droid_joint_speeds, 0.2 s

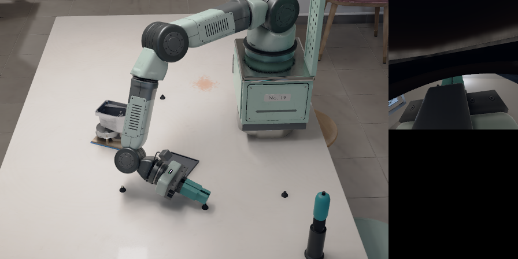R joints -30 85 15 71 44 77 29, 221 399 39, -87 39 -29, -41 -91 0, 6. Camera 282 1589 1091, -3 -82 -57, -100 4 -1

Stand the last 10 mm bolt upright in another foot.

[0.00, 0.03, 0.00, -0.03, 0.00, 0.00, 0.00, 1.00]
